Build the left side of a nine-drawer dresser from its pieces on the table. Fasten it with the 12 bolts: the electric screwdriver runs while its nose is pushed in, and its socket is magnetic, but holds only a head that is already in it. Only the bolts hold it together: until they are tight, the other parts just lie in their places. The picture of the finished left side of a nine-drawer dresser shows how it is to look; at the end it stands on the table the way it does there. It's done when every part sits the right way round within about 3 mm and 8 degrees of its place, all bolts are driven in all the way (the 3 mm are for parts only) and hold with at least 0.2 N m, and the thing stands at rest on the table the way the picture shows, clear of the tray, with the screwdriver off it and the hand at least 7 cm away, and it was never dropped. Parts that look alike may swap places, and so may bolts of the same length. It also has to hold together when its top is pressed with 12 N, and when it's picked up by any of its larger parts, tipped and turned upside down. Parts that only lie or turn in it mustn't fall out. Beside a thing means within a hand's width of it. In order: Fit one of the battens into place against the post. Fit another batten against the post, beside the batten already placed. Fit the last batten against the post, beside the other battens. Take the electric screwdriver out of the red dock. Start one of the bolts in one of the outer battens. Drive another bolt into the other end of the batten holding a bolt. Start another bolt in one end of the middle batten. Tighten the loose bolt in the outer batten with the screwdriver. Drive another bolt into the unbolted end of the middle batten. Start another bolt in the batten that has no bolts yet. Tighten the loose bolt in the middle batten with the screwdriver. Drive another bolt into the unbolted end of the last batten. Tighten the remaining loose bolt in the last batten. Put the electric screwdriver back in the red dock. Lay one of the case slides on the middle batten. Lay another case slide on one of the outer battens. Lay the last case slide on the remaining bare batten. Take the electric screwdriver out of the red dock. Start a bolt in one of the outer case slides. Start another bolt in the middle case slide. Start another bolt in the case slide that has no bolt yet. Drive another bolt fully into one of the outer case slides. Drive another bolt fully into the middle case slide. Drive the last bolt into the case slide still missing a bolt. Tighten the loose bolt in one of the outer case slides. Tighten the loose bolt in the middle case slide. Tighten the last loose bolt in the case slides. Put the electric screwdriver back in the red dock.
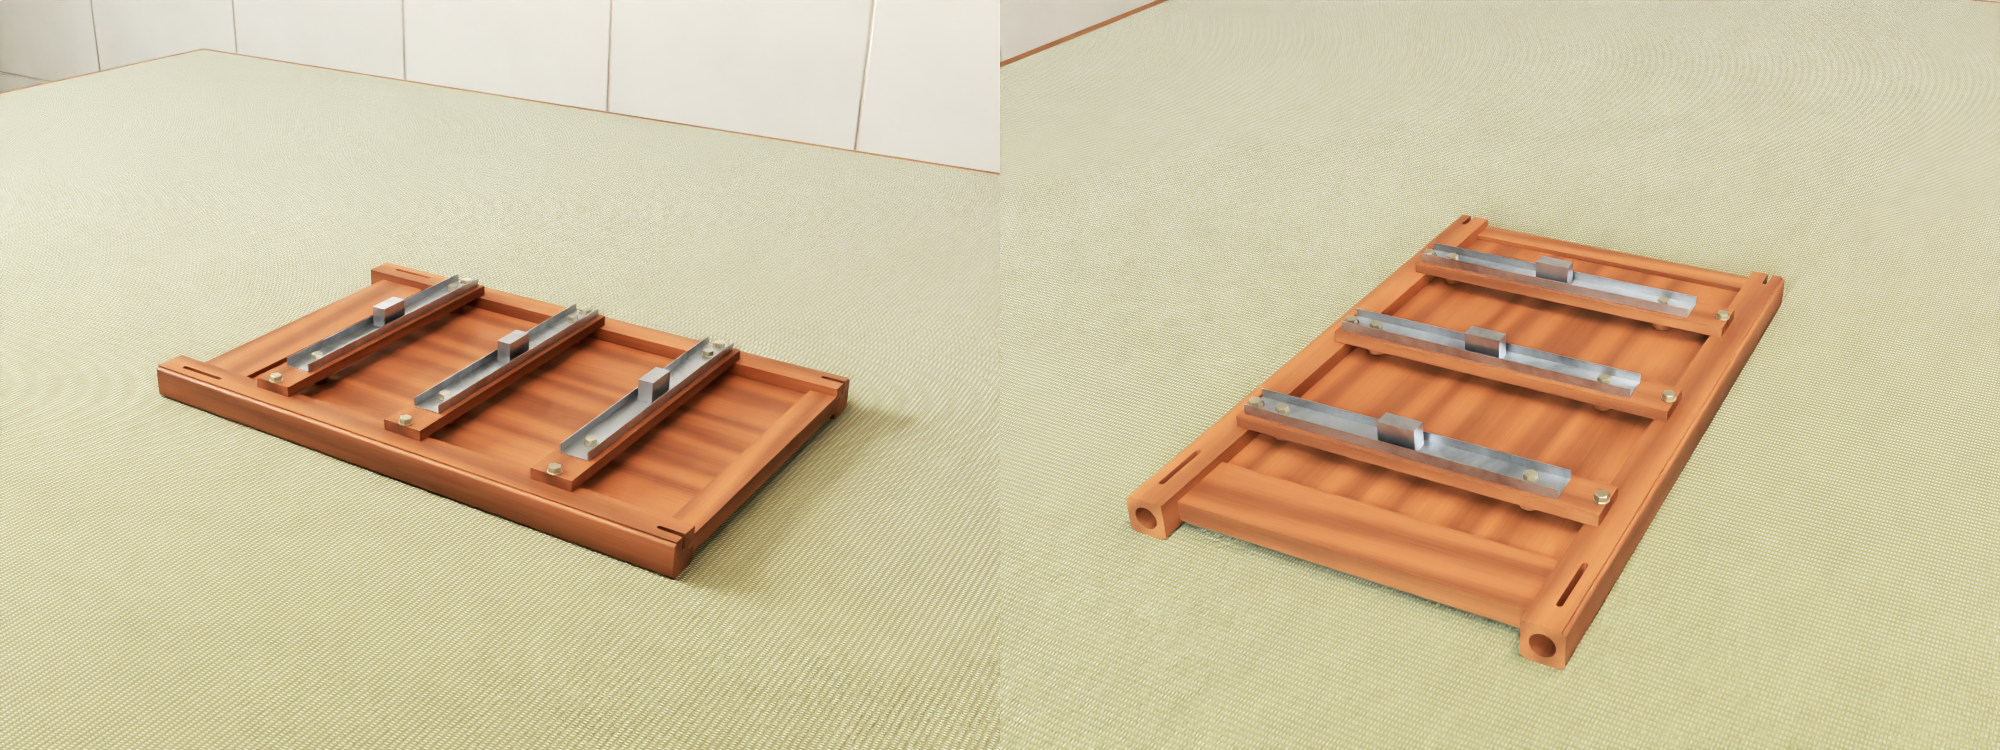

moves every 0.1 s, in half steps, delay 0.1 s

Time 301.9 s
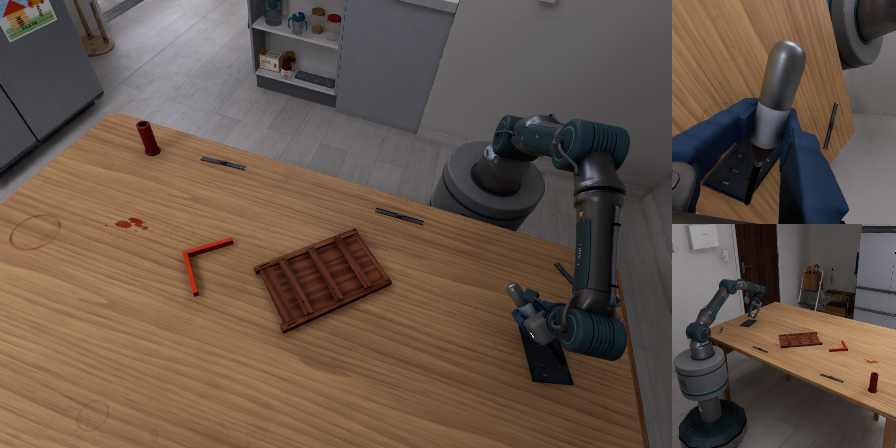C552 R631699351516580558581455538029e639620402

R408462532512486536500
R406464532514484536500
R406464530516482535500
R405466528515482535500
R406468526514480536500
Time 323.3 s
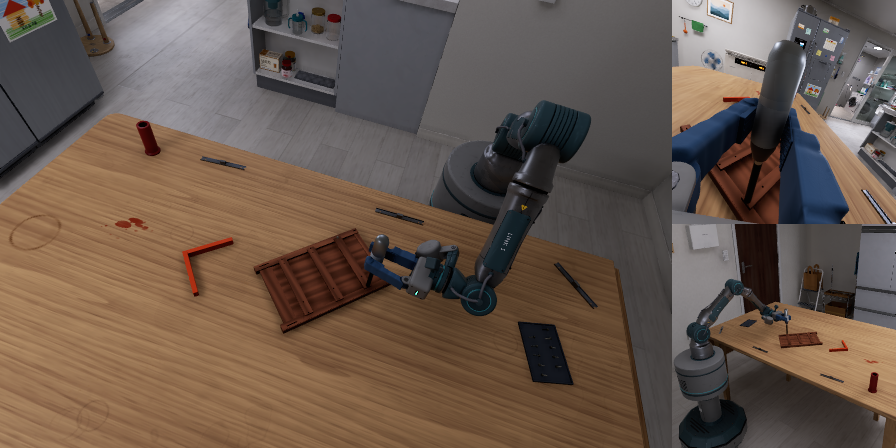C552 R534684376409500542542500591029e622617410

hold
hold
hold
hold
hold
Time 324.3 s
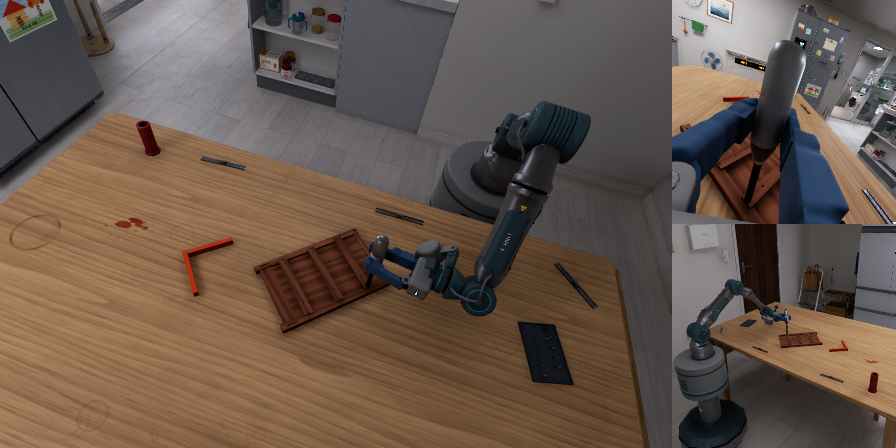C552 R534684376409500542542500591029e622617410

hold
hold
hold
hold
R501502502
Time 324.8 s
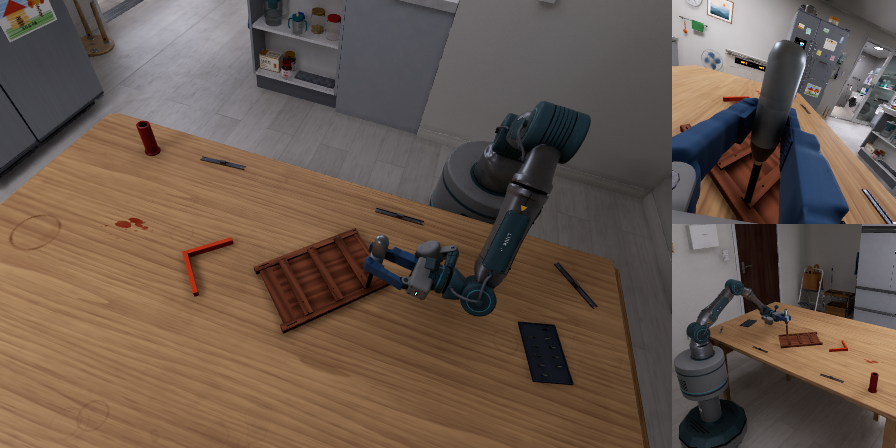C552 R534684376409500542542500591029e622617410

hold
R501504502
hold
hold
hold
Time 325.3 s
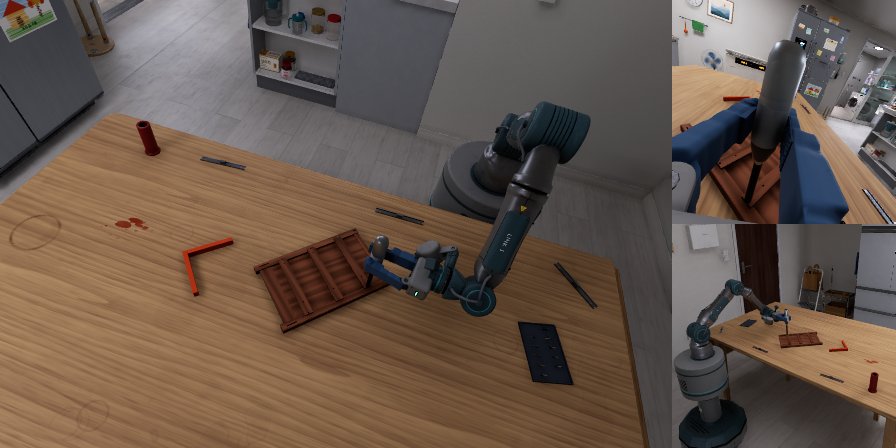C552 R534684376409500542542500591029e621618410

hold
R501500502
R501496502
R501494502
hold
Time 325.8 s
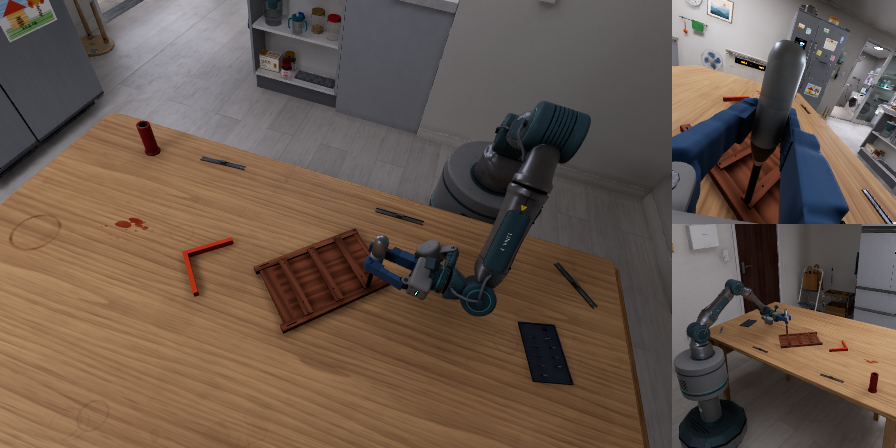C552 R534684376409500542542500591029e622617410

hold
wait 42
R497500504499500498500
R494500505497500495500
R485500509493500485500
R475504514490500478500
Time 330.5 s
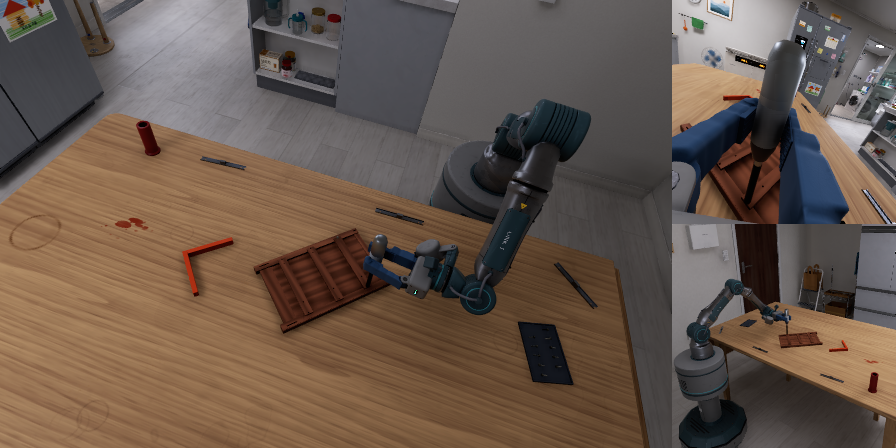C552 R533684376409502542542500591029e621616411

R471506518487500473500
R466510518486500469500
R465514519485500467500
R464516521483500468500
R468506517485500472500
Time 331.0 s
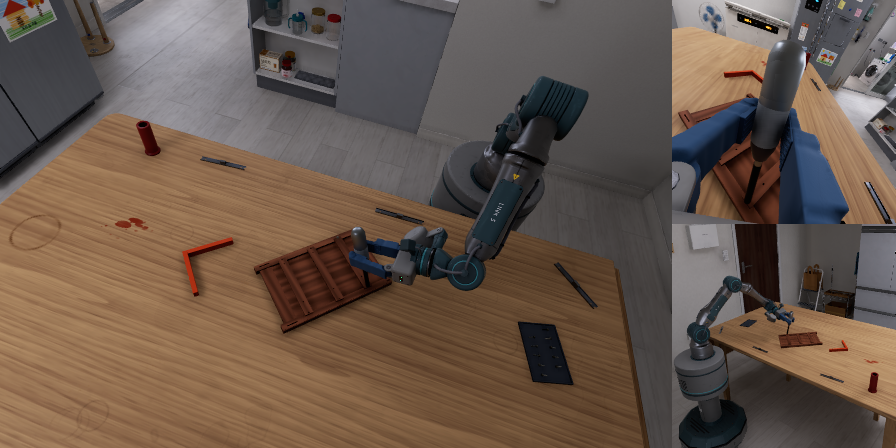C552 R525687380414532540542500591029e619609420

R474494515488498479500
R494482505493498486500
R516472497495498489500
R543478484495496489500
R564496476496494486500
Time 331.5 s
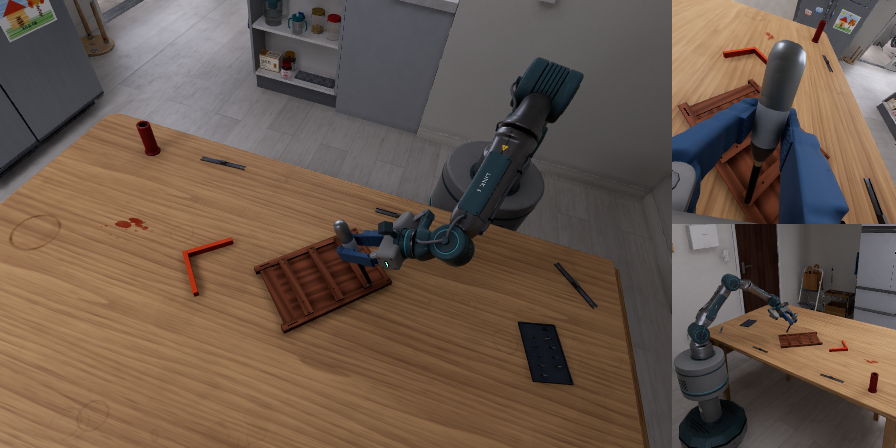C552 R520686382422552535541500591029e617603427

R578510468495492483500
R586516466494490481500
R587516465494490481500
R587516465494492479500
R587518464495492479500
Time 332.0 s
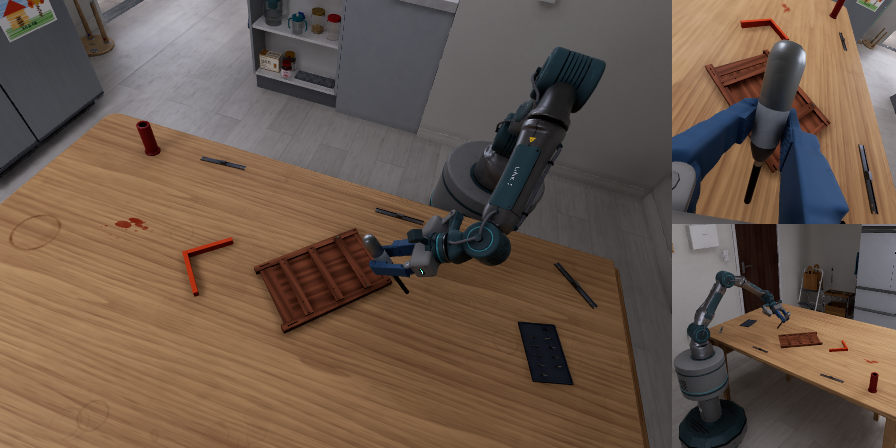C552 R541689374429565527534498594029e626598428

R586520461495490478500
R588522460493490479500
R589520462494490479500
R591520461495490481500
R593522459495490481500
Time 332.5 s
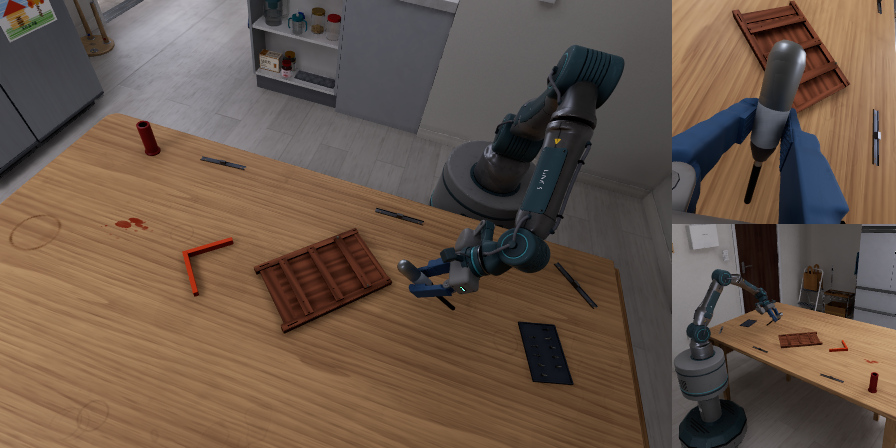C552 R564695363441578518525497597029e633596428

R595524456493490479500
R595526458494490479500
R598524459494490479500
R600522457495490481500
R598520455495490481500
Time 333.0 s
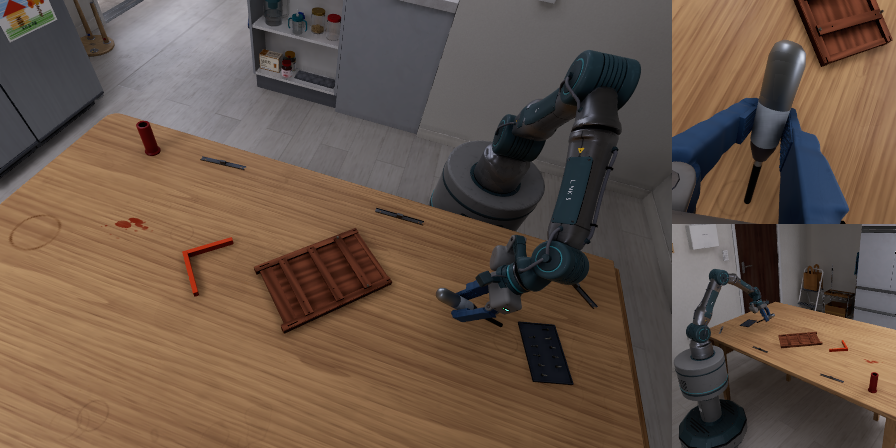C552 R589703351454588509515497599029e640597425

R597522457495490480500
R583528467494492483500
R564532476495494486500
R539530489497496492500
R518524497
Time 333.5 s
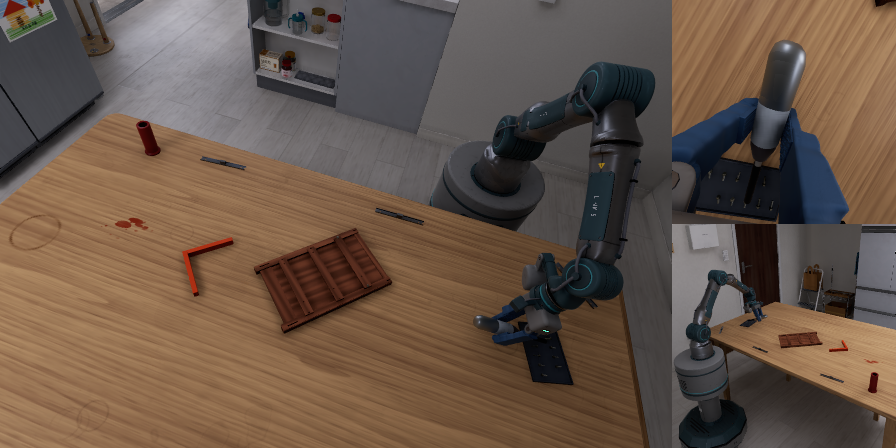C552 R612710341468595502506500600029e646599420

R506512502
R502500502498500498500
hold
R500496502
hold
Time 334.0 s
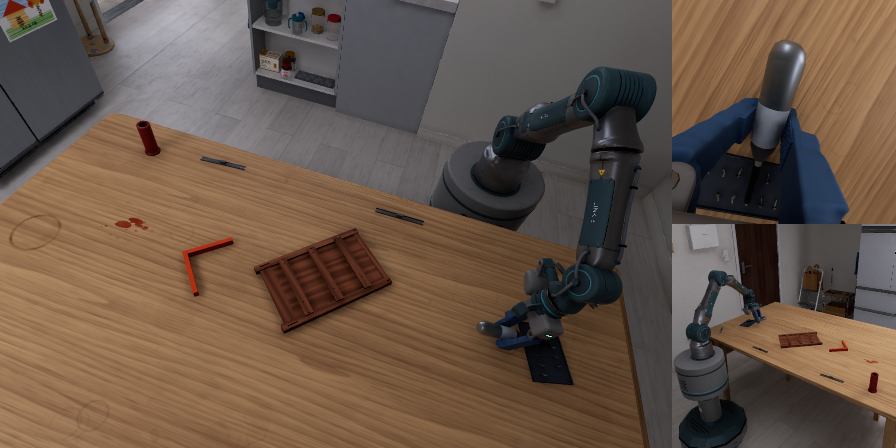C552 R615714341469595502506500600029e647600419

hold
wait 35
R504498502
R508500500
R510504499
R510508501
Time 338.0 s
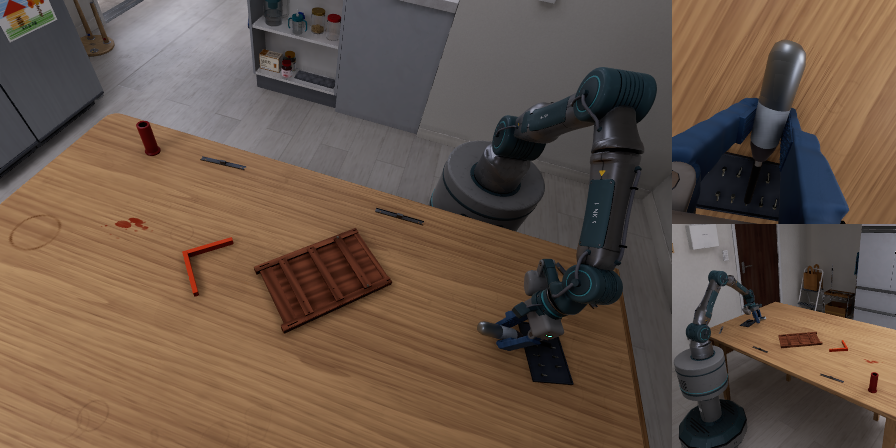C552 R616715341469595502506500600029e647601419

R508506502
R506502502
R504500502
R504498502
R504498502
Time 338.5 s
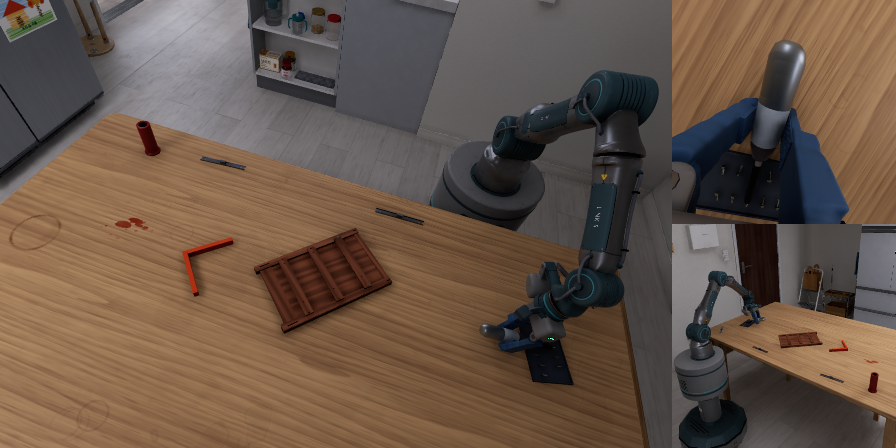C552 R618717340469595502506500600029e648601418

R504498502
R506498502
R510496501
R512496501
R510496501
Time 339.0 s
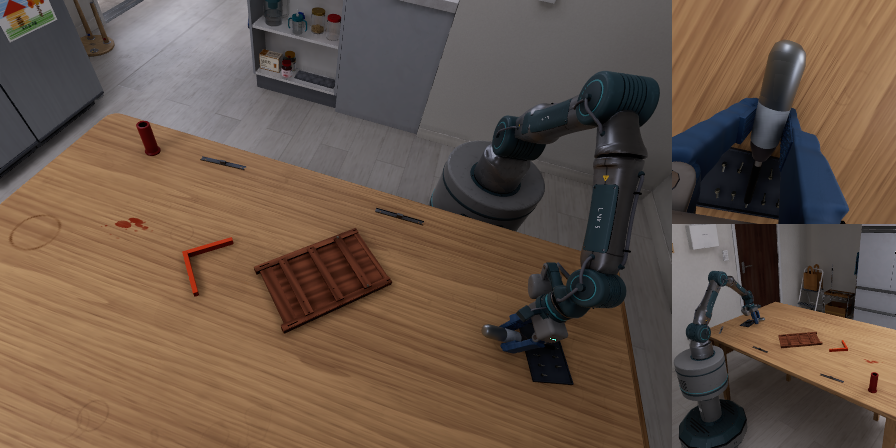C552 R619717340469595502506500600029e648602417

R506498502
R504498502
R502496502
R502496502
R502496502
